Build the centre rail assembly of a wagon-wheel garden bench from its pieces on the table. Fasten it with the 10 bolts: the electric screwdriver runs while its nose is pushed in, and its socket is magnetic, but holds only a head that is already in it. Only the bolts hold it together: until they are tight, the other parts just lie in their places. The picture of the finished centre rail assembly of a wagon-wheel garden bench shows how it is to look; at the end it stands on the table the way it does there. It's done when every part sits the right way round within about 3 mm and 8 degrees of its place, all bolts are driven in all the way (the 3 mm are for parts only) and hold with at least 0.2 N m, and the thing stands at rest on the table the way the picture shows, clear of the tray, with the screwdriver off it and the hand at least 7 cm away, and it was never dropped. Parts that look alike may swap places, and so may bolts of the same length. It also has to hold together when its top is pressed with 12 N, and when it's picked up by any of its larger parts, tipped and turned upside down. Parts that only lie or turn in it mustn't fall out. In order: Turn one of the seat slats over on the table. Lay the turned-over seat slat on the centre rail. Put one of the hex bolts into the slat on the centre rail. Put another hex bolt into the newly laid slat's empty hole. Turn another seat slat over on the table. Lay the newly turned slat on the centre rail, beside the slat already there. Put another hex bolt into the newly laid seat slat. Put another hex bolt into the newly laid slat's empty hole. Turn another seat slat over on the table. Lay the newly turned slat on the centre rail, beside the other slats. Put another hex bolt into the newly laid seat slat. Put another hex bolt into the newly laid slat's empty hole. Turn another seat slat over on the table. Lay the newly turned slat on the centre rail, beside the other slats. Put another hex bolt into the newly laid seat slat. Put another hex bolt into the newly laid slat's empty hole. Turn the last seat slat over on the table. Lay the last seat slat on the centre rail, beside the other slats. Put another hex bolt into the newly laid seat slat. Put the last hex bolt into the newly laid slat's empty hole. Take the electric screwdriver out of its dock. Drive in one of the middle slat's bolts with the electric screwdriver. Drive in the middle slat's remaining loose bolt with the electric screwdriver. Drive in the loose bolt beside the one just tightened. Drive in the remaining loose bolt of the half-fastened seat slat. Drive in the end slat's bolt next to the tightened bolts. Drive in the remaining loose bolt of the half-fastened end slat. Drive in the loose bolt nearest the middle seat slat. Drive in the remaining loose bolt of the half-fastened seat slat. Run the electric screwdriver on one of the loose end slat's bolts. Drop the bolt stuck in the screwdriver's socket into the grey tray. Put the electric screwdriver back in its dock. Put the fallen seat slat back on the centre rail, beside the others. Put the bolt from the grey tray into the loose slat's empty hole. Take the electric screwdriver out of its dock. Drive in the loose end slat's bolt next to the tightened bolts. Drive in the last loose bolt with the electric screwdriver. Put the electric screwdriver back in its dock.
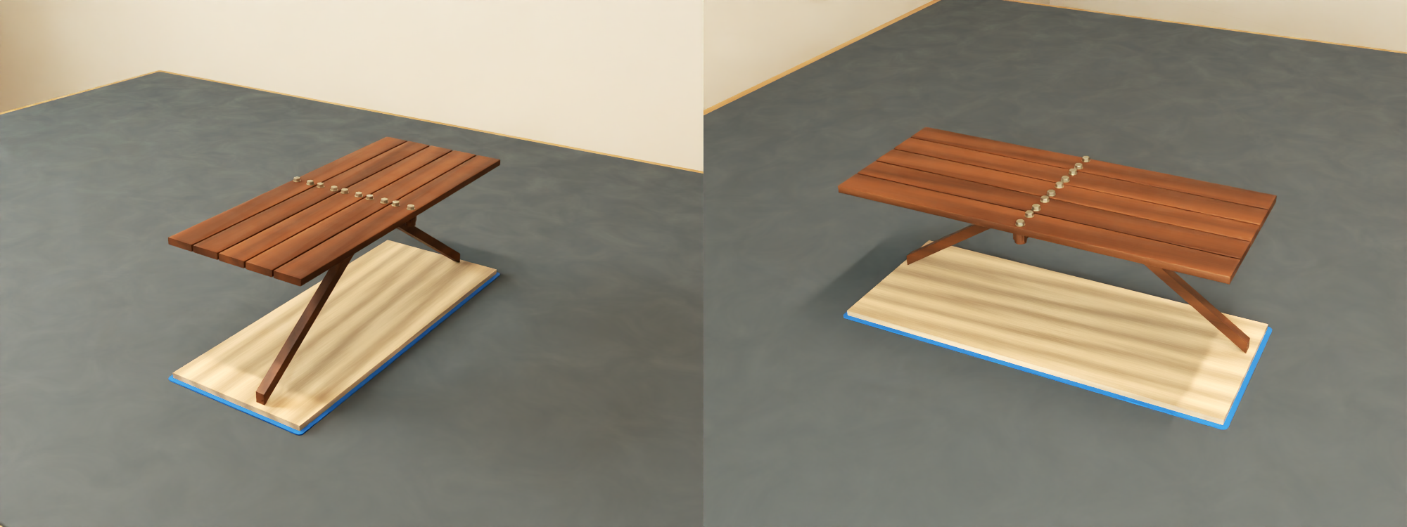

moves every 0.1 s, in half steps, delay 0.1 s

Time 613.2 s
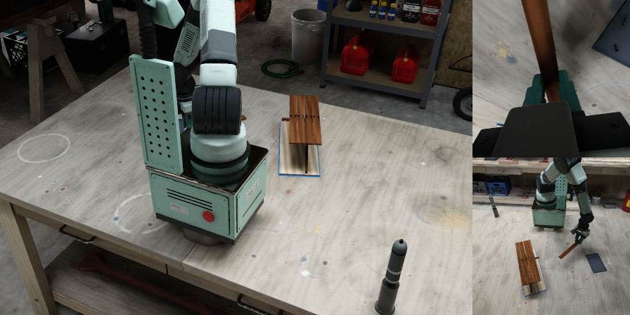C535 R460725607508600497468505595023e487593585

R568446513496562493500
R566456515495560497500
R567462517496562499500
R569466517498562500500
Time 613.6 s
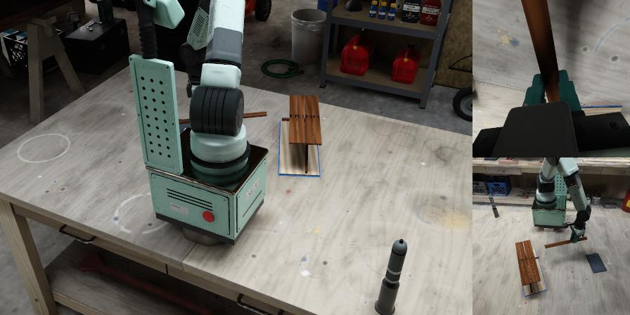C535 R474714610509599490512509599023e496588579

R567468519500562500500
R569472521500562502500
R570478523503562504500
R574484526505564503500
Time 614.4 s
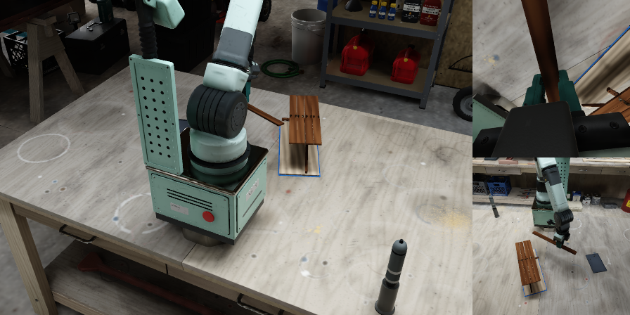C535 R501706619497600491582508556023e510585572

R589506525516560497500
R590508523515558495500
R584510522515554493500
R567522517511542494500
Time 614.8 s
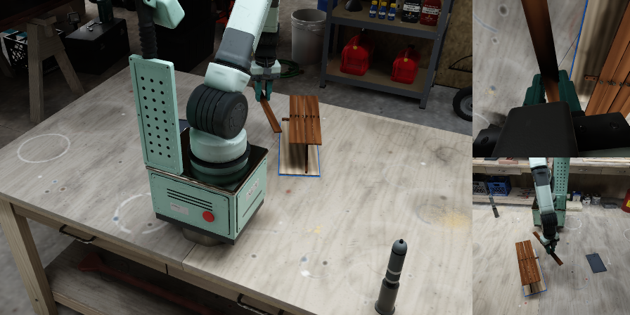C535 R519706625497600503599503516023e515586570

R545530511507530496500
R522530506504514497500
R507520503
R498510500
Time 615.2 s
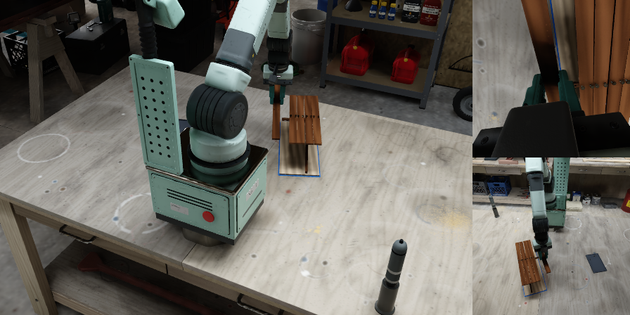C535 R530712628501600509600500493023e517590573

hold
R500500500
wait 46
R504502499
R508504500
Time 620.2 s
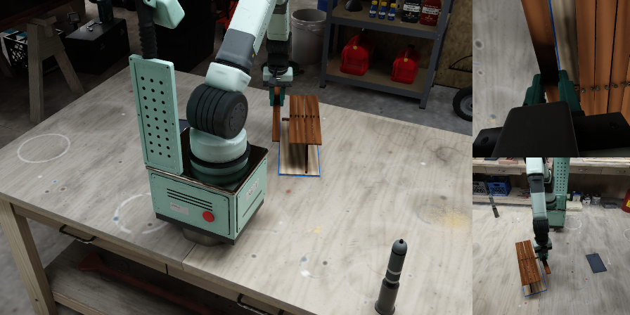C535 R530713628501600509600499494023e517590574

R516510501
R523512502500502500500
R527514503
R525514505
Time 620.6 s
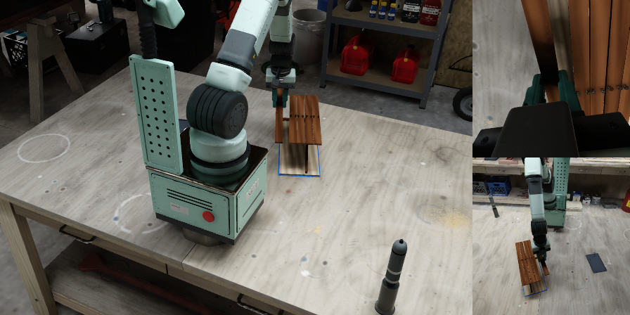C535 R533715628501600509600499493023e520592574

R519512504
R513508502
R504504501
hold
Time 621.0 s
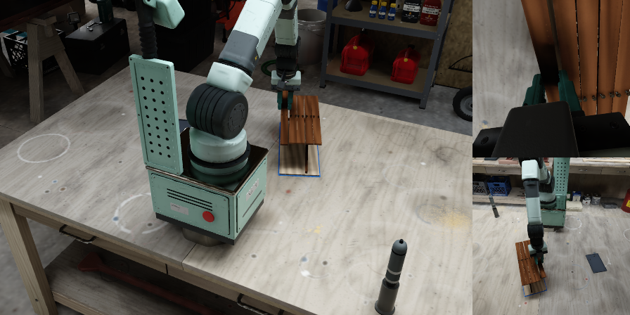C535 R537717629501600509600499493023e522594575

hold
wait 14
R502500500
hold
R502502500502500500500
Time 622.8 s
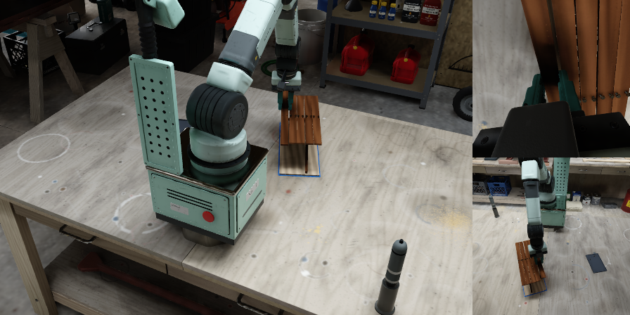C535 R537717629501600509600499493023e522594575

hold
hold
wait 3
R502502500
hold
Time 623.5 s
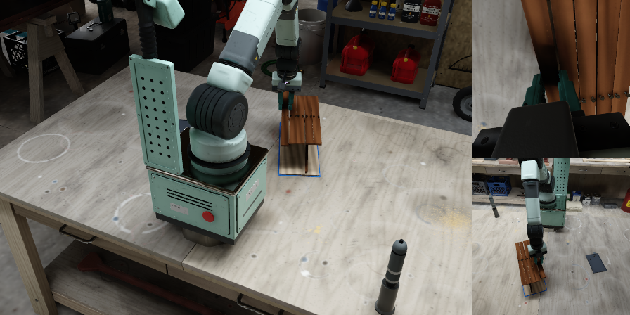C535 R537717629502599510600499493023e522594575

R500504500
hold
R498502502
R500502502
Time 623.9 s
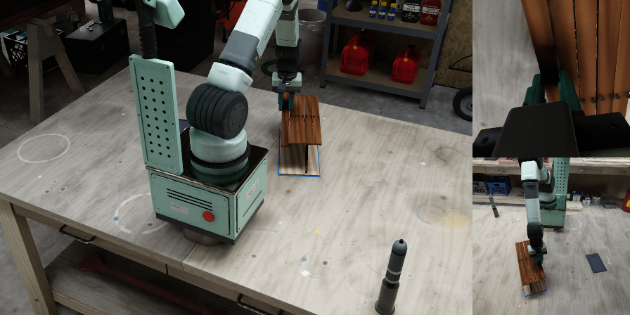C535 R537718629502599510600499493023e522595575

hold
R502502498
R502502498
R500504500
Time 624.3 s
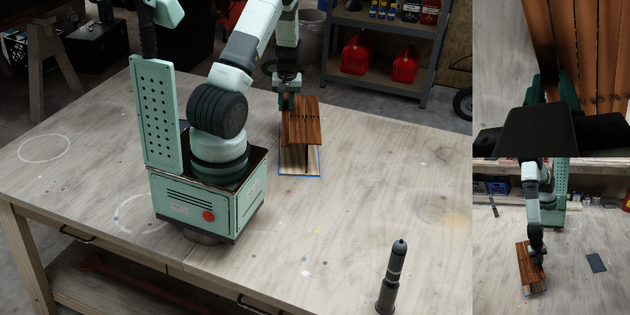C535 R537718629502599510600499493023e522595576

R500500500
hold
hold
hold
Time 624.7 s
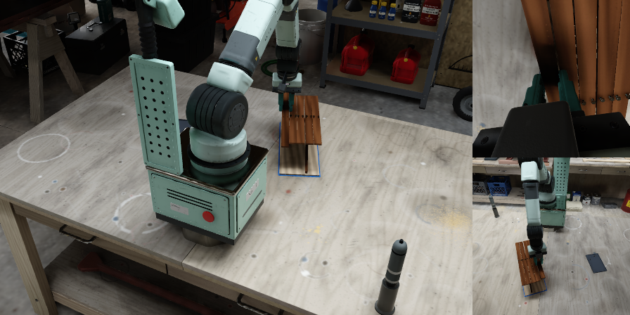C535 R538719629502599510600499493023e523595576

hold
hold
hold
hold
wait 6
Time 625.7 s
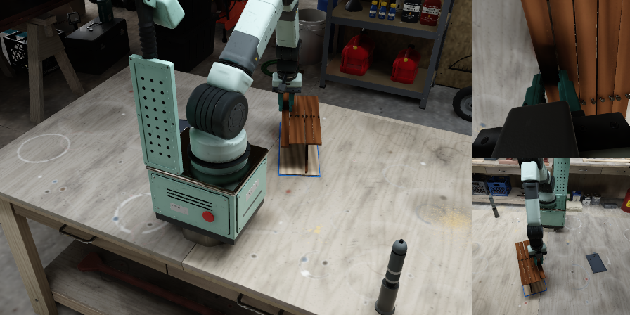C535 R537719629502599510600499493023e523595576

hold
hold
hold
hold
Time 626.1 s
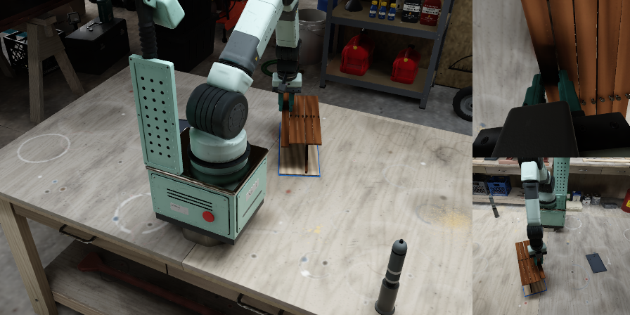C535 R537719629502599510600499493023e523595576

hold
hold
hold
hold
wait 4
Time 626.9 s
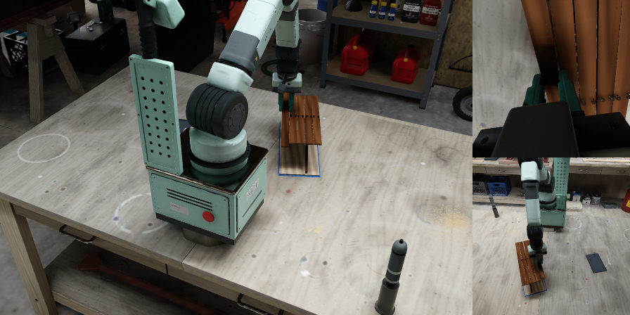C535 R537719629502599510600499493023e523595576

hold
hold
hold
hold
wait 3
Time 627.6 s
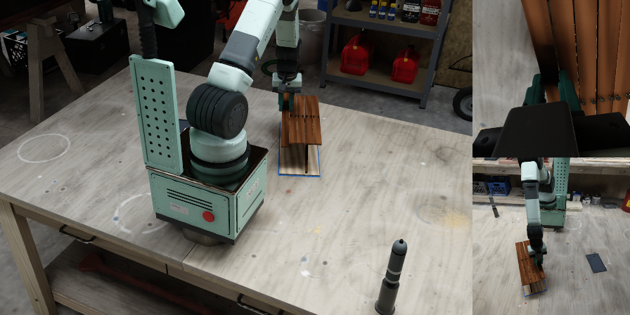C535 R537719629502599510600499493023e523595576

hold
hold
hold
hold
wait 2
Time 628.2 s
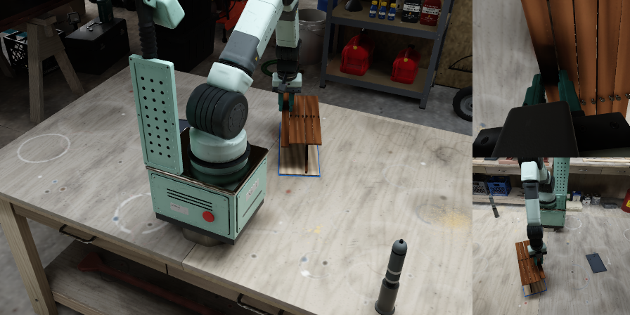C535 R537719629502599510600499493023e523595576

hold
hold
hold
hold
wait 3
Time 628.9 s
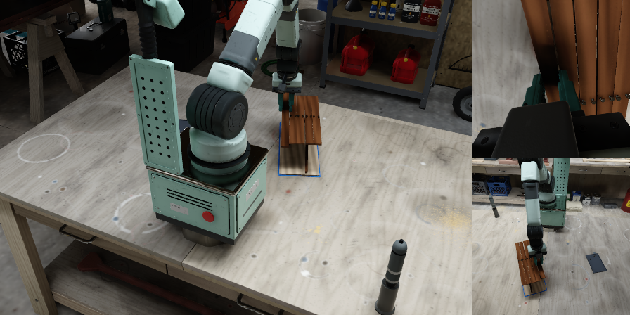C535 R537719629502599510600499493023e523595576

hold
hold
hold
hold
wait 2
